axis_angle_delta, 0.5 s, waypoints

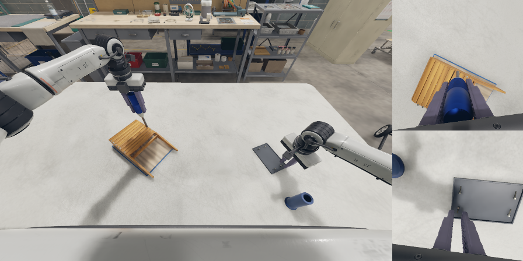R 402 -417 31, 6 -17 -98, 94 33 0, 16. L 594 266 191, 0 0 -100, -1 -100 0, 37. Base. Head 0 52. Camera 144 0 608, 62 0 -79, 0 -100 0

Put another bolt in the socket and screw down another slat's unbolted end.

right position: 0.0 0.2 -1.1; gripper: 1.3
left position: 0.0 0.0 -0.5; rotation: -0.69 -0.45 -0.57 0.1; gripper: 0.0
base: 0.0 0.0 0.0
head: 0.1 0.1
